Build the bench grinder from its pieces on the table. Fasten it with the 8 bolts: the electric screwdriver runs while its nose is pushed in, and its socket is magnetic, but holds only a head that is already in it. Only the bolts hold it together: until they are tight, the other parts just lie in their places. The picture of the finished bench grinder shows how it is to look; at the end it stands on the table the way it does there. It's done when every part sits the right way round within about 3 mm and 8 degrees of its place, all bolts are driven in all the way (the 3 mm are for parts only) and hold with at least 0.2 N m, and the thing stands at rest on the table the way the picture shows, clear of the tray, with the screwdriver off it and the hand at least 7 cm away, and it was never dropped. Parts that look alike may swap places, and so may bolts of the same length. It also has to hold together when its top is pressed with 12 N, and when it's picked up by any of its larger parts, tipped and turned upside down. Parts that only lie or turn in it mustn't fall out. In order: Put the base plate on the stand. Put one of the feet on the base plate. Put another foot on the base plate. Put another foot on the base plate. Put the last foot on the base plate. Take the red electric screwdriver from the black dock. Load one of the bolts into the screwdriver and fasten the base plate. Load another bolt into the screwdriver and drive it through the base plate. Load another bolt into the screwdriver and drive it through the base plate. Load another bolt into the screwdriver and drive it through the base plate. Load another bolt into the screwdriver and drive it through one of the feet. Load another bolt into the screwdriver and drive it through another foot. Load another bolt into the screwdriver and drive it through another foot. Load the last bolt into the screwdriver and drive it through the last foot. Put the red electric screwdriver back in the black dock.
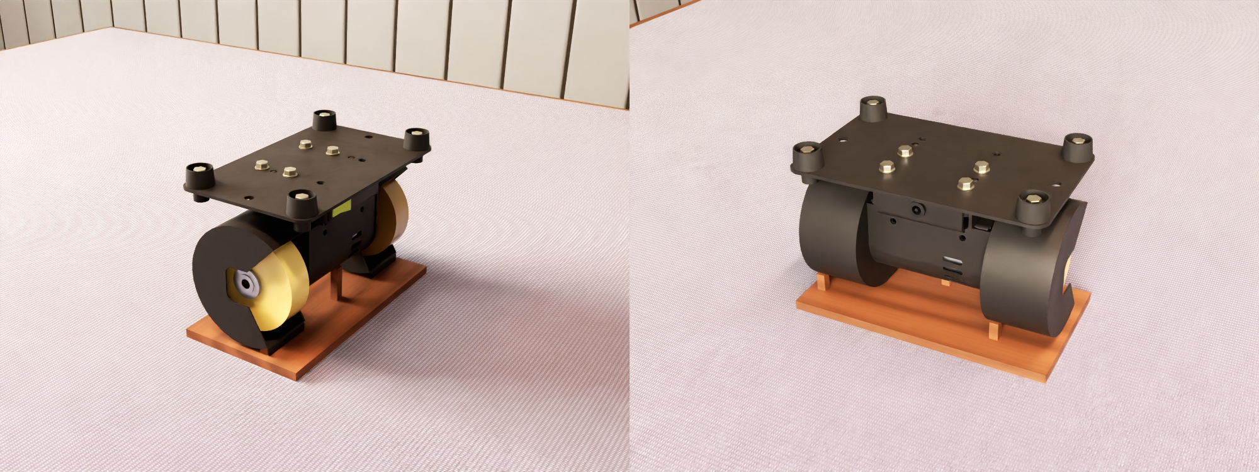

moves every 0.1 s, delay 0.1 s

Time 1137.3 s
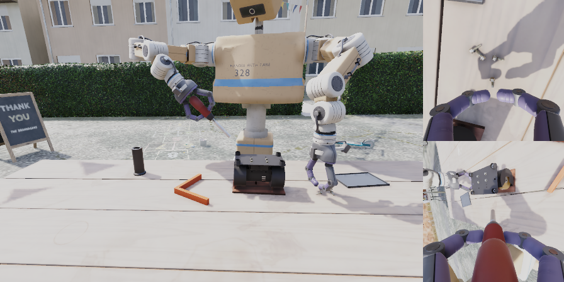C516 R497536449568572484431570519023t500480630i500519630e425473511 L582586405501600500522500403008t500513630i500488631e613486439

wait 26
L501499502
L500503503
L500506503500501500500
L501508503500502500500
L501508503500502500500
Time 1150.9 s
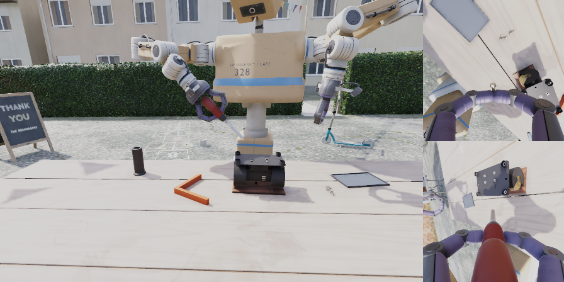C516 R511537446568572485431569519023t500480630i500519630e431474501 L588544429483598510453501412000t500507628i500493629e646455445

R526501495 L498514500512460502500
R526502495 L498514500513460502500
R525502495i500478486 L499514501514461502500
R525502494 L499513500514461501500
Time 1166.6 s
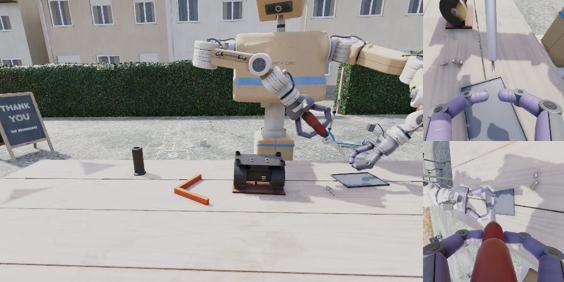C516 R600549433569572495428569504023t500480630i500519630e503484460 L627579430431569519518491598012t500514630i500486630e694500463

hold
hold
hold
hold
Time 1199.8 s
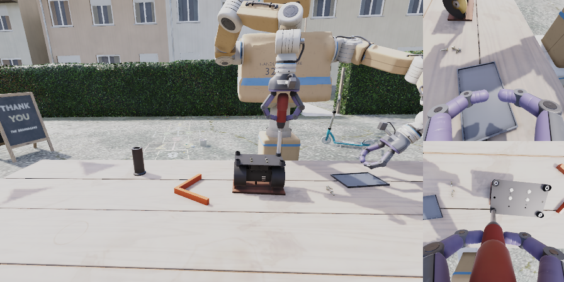C516 R555539425498600502400498508024t500479628i500519628e521452463 L632578431430570518516491598012t500514630i500486630e697500465

hold
hold
R497508502
hold
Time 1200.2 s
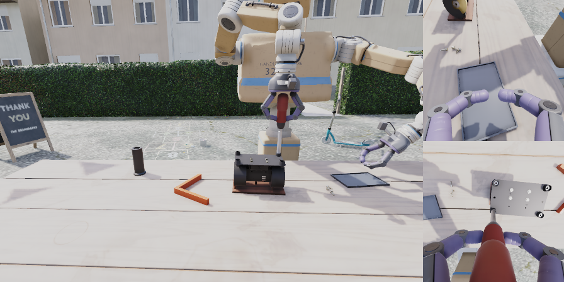C516 R555539425498600502400498508024t500479628i500519628e521452463 L632578431430570518516491598012t500514630i500486630e697500465

R498508502
hold
R498508502
hold
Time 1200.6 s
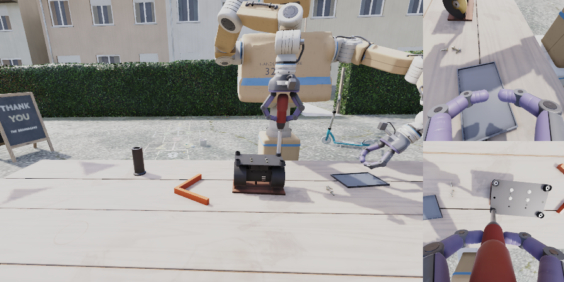C516 R555539425498600502400498508024t500479628i500519628e521452463 L632578431430570518516491598012t500514630i500486630e697500465

hold
hold
hold
hold
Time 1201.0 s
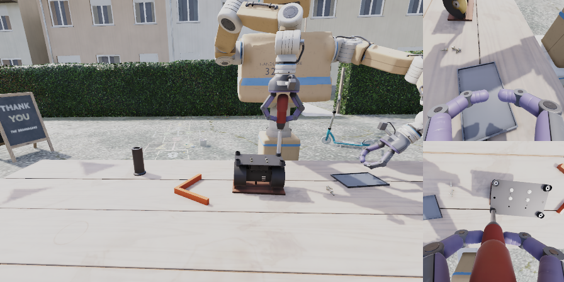C516 R555539425498600502400498508024t500479628i500519628e521452463 L632578431430570518516491598012t500514630i500486630e697500465

hold
hold
hold
hold
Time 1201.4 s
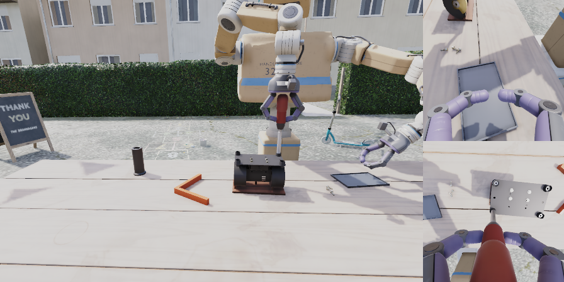C516 R555539425498600502400498508024t500479629i500520628e521452463 L632578431430570518516491598012t500514630i500486630e697500465

hold
hold
hold
hold
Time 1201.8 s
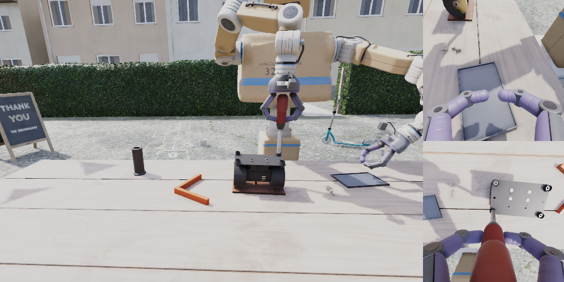C516 R555539425498600502400498508024t500479629i500520628e521452463 L632578431430570518516491598012t500514630i500486630e697500465

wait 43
R498505502
R498502503
R499495503
R499486503i500478489
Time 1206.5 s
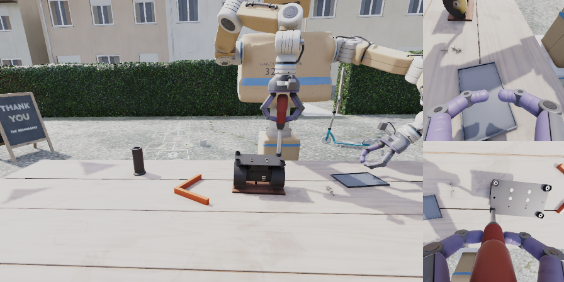C516 R555539425498600502400498508024t500479629i500519629e521451463 L632579431430570518516491598012t500514630i500486630e697500465

R499478502
R499472502t500514492i500478487
R499475502
R498483501
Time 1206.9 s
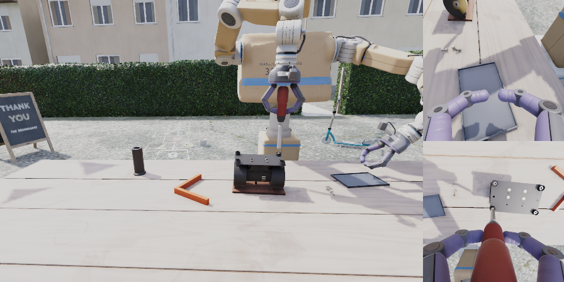C516 R555530425498600502400498508023t500479630i500519630e521446465 L632578431430570518516491598012t500514630i500486630e697500465

R498491501
hold
R499498502
hold
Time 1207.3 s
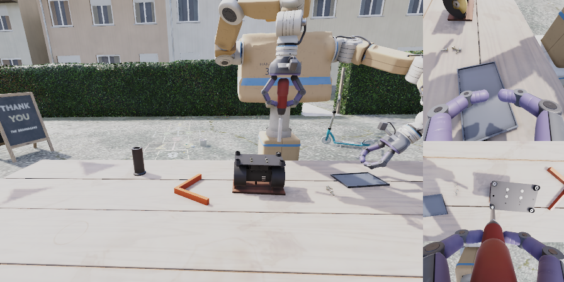C516 R555527425498600502400498508023t500479630i500519630e522445466 L632578431430570518516491598012t500514630i500486630e697500465

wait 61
Ri500478486
hold
hold
hold
hold
hold
hold
hold
hold
hold
hold
hold
hold
hold
hold
hold
hold
hold
hold
Rt500514493
hold
B500497495
B501489481
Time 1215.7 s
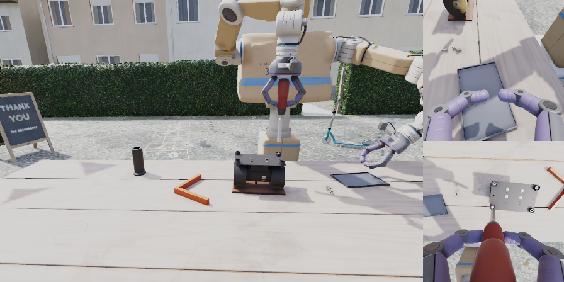C516 R554527425498600502400497509023t500479630i500519630e521445466 L631579430430569518517491598012t500514630i500486630e696500464

B501479464
B501472452
B501471449
B501476458
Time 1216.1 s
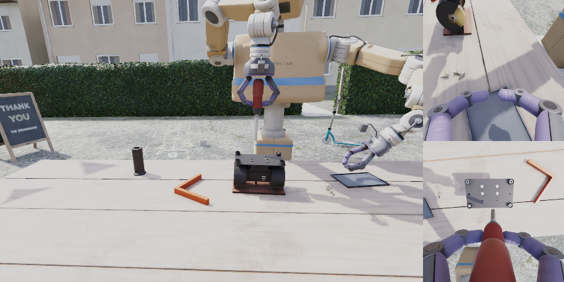C516 R528527431499600502402498522023t500479630i500519630e502445476 L605578426434570527530491595012t500514630i500486630e675500451

R504497503 B501485475
hold
hold
hold
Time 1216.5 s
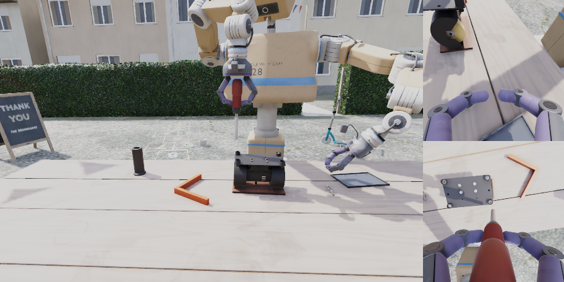C516 R522527434498600502403498526023t500479630i500519630e496445480 L598579426435570530534491594012t500514630i500486630e668500448

hold
hold
hold
hold
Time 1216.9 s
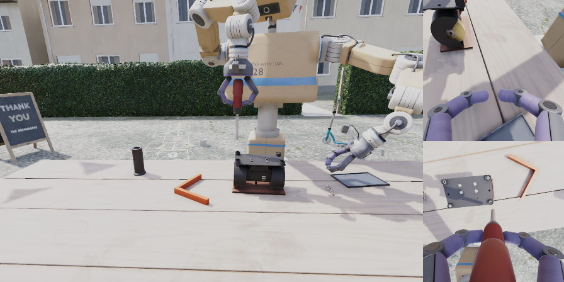C516 R521527434498600502403498526023t500479630i500519630e496445480 L598578426435570530534491594012t500514630i500486630e668500447

hold
hold
hold
hold
hold
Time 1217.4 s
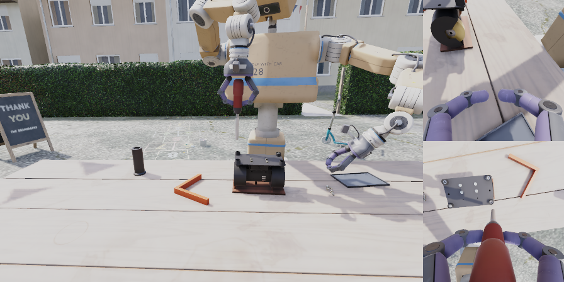C516 R521527434498600502403498526023t500479630i500519630e496445480 L598578425435570530534491594012t500514630i500486630e668500448

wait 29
Rt500514492
hold
hold
hold
hold
hold
hold
hold
hold
hold
hold
hold
hold
hold
hold
hold
hold
hold
hold
hold
hold
hold
hold
hold
R499498503500500499500 L499498501499501500500
R497498504499500497500 L499498499498503499500
R495499506499500495500 L498498496496507497500t500498500i500501500
R491501509498500491500 L497498493492512496500t500496499i500504498
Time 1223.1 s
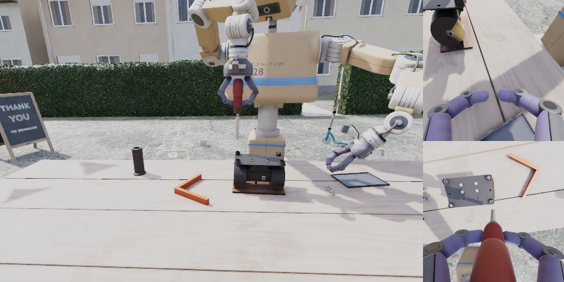C516 R521527434501600502403501526023t500479630i500519630e491445481 L598579425436571531537493593012t500514630i500486630e666499446

R489502511497500487500 L495497490490517495500t500494498i500508497
R487502513496500484500 L494497489488520493500t500501501i500500501
R487503513496500483500 L494497487486522492500i500498502
R489504512496499483500 L495498487486522492500
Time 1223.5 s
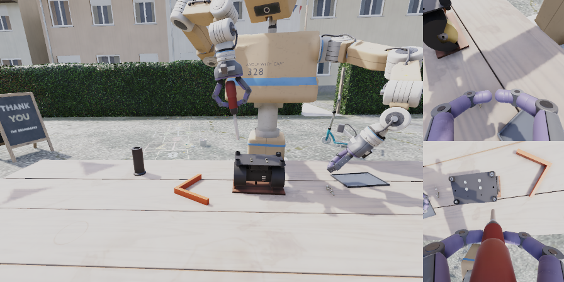C516 R517528438521598496405521525023t500479630i500519630e468449487 L596578420451580534560503580005t500511629i500490629e652492440

R490504513497499482500 L496498486486522492500t500501500
R490504514497500482500 L497498486486522492500
R490505515496500483500 L497499487486522492500
R490507514496500483500 L497500489486522493500
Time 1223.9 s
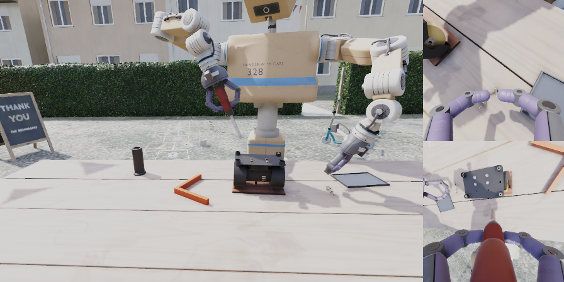C516 R513531444545589491414546523023t500479630i500519630e450460498 L595579413471591529584509554009t500513630i500487631e637487438

R493508511497500484500 L497500489486522493500
R496507509497500486500 L497502489487522492500
R498505506497500489500 L497504489487522493500
R500503504498500492500 L498506491487521493500
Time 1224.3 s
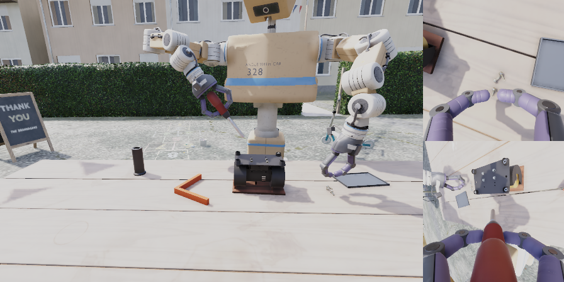C516 R511535448564576486427565520023t500479630i500519630e440469508 L593580407489598516597507521009t500513630i500487631e627484439

L500508493488518494500e488505503
R502499502500499499500 L500510495490514496500
L501509497493510497500
R501498501500500500500 L501507500e494511503
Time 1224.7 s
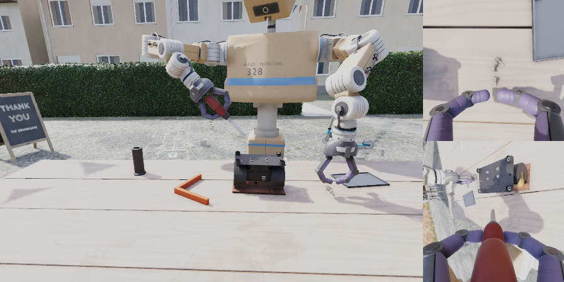C516 R511536448568572486430569518023t500479630i500519630e440471509 L593584403499600502600501495009t500513630i500487631e624485439

L501504502499502499500
hold
hold
L502498501
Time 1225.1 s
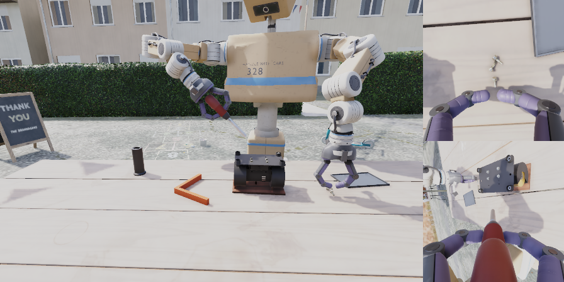C516 R511536448568572485430569518023t500479630i500519630e440471509 L593586403500600500600500492009t500513630i500487631e623488440

R501498501
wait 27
L502502502499499500500
L503506501499497500500
L503509501500496500500
L503509502500497501500
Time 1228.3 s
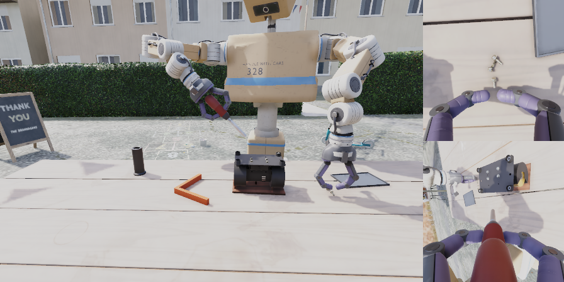C516 R511536448568572485430569518023t500479630i500519630e440471509 L593588403500600500600500495009t500513630i500487631e622490440

L503507502499498501500
L502506503
L501505503
L501505502500500500500
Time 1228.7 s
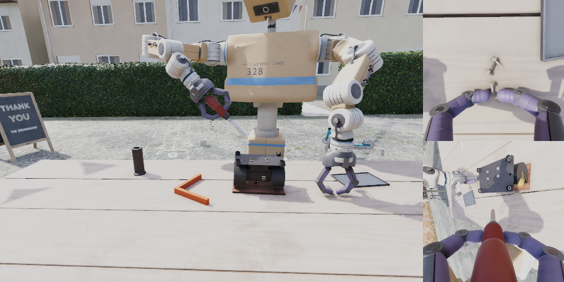C516 R511536448568572485430569518023t500479630i500519630e440471509 L594592403500600500600500497009t500513630i500487631e622492441

L501505501
L502507502
L502509502
L502511502t500498502i500501502
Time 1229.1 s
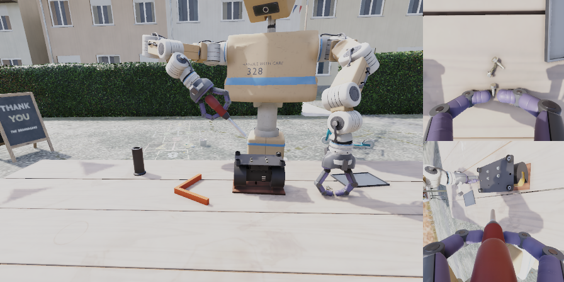C516 R511535449568572485430569518023t500479630i500519630e440471509 L593593403500600499600500497008t500513628i500488628e621494442

L502511502t500498501i500504500
Lt500493498i500512495
Lt500489496i500518491
Lt500491497i500515493
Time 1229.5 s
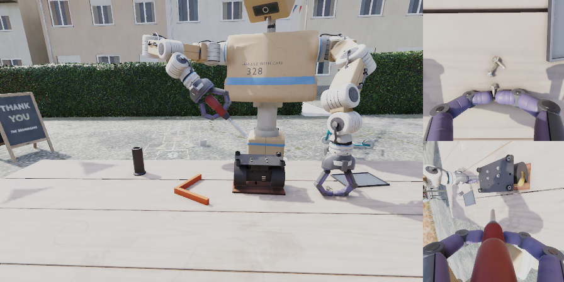C516 R511536448568572485430569518023t500479630i500519630e440471509 L593594402500600499600500497000t500509624i500493625e620495442

Lt500492498i500514494
hold
hold
hold
hold
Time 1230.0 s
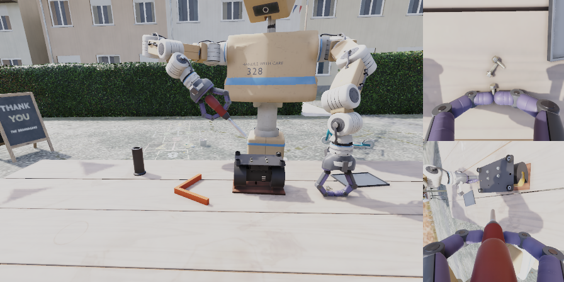C516 R511536448568572485430569518023t500479630i500519630e440471509 L593594402499600499600501497000t500509624i500493625e620495442

hold
L502506504
L503503503
L503500503
L503497503
L503495504i500514492
